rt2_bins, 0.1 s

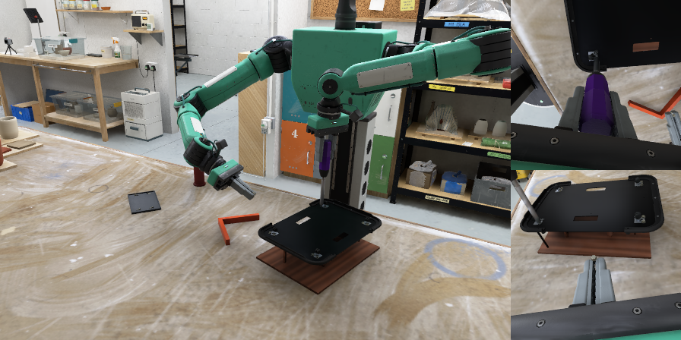R 609 -53 126, 0 89 -46, 100 0 0, 2. L 486 120 240, -2 -4 -100, 86 -50 0, 29. Base. Camera 1539 510 650, -80 -47 -38, -51 86 1

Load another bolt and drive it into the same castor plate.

0 128 128 128 128 128 128 246 128 129 128 128 128 128 255 128 128 128
